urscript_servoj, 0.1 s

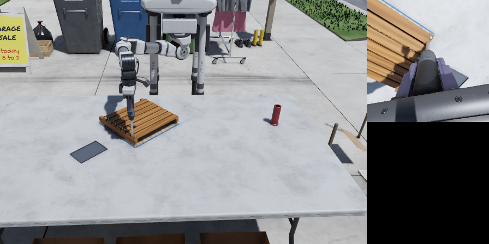R joints 60 104 -86 70 -78 99 -76, 797 -251 978, -1 -1 -100, 100 -4 -1, 34. Torso joints 570. Base. Camera 2082 -106 1727, -84 7 -54, 6 100 2
servoj([1.0499, 1.8168, -1.4993, 1.2234, -1.3696, 1.7262, -1.3324])
rq_move(177)
set_torso([0.570])
set_base([0.000, 0.000, 0.0000])

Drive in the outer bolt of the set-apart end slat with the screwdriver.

servoj([1.0500, 1.8102, -1.5018, 1.2233, -1.3703, 1.7204, -1.3321])
rq_move(208)
